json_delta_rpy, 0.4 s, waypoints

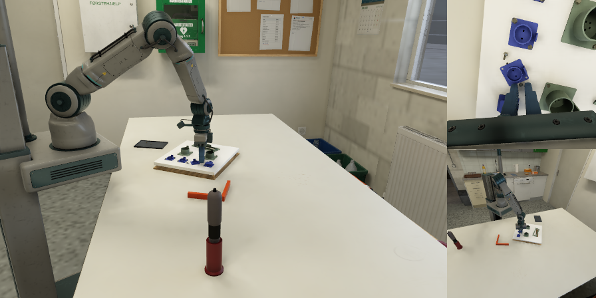R 511 -132 48, 0 0 -100, 68 73 0, 10. Base. Camera -253 -1186 569, 60 72 -34, 77 -64 2

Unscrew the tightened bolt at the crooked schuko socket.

{"arm": {"position": {"x": 1.0, "y": 1.4, "z": 1.0}, "rotation": {"roll": 0.0, "pitch": -0.1, "yaw": 14.7}, "grip": 0.07}}
